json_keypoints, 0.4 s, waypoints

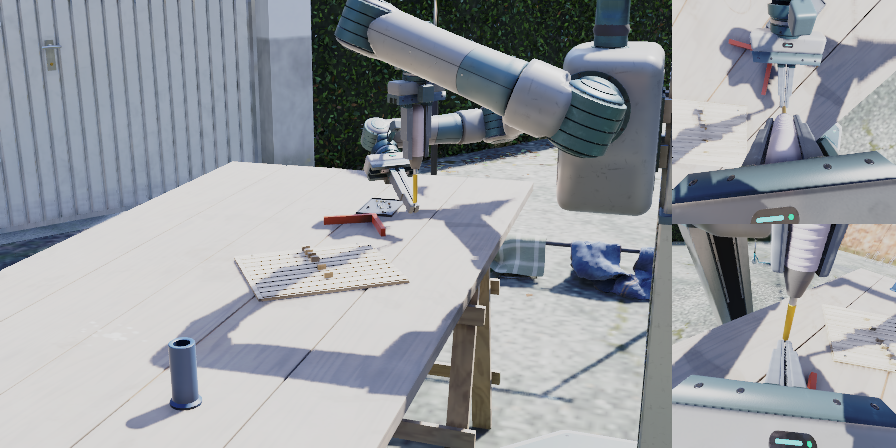R 482 -171 70, -56 66 -50, 76 65 0, 2. L 473 -161 201, 0 0 -100, -62 -79 0, 35. Base. Camera -41 1696 618, 34 -89 -29, -94 -35 -2
{"right": {"points": [549.6, -250.1, 130.2, 474.0, -178.4, 69.7, 490.6, -164.2, 69.7]}, "left": {"points": [472.5, -160.5, 321.0, 456.0, -182.6, 200.9, 490.2, -139.1, 201.0]}, "base": [0.0, 0.0, 0.000]}

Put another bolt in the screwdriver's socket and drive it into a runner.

{"right": {"points": [549.9, -250.5, 130.7, 474.7, -178.1, 70.5, 489.9, -165.1, 70.5]}, "left": {"points": [473.0, -161.2, 320.8, 469.6, -170.5, 200.8, 477.3, -152.0, 200.8]}}
